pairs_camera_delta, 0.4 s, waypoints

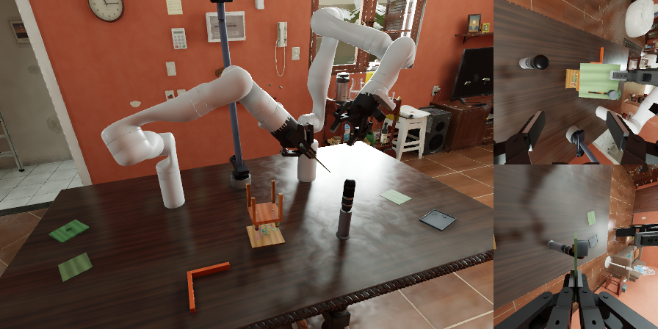R 189 -39 808, 70 55 46, 67 -72 -17, 2. L 316 -94 877, -55 82 14, -77 -44 -46, 85. Camera 665, -5 -90 -43

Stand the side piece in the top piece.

R: position x=-77 y=+7 z=+12 rotation rx=-2.5 ry=-5.7 rz=+15.7 grip=-2 | L: position x=+68 y=+37 z=+53 rotation rx=-1.1 ry=+0.5 rz=-10.3
